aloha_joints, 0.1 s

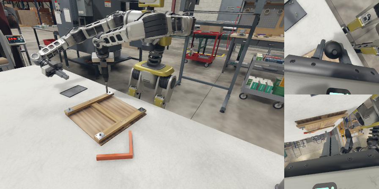R joints 62 47 -85 39 148 -102 62, 442 -308 130, -26 88 -40, -96 -25 9, 2. L joints 92 3 -106 94 113 -57 -54, 303 -121 174, -31 -31 -90, -71 71 1, 36. Torso joints 440. Base. Camera 857 522 481, -73 -49 -48, -58 82 4
[1.611, 0.056, -1.851, 1.632, 1.979, -0.999, -0.947, 0.32, 1.083, 0.827, -1.484, 0.680, 2.577, -1.772, 1.080, 0.01, 0.440, 0.000, 0.000, 0.000]

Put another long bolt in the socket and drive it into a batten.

[1.604, 0.057, -1.857, 1.633, 1.971, -0.990, -0.949, 0.23, 1.084, 0.825, -1.485, 0.676, 2.576, -1.773, 1.079, 0.00, 0.440, 0.000, 0.000, 0.000]
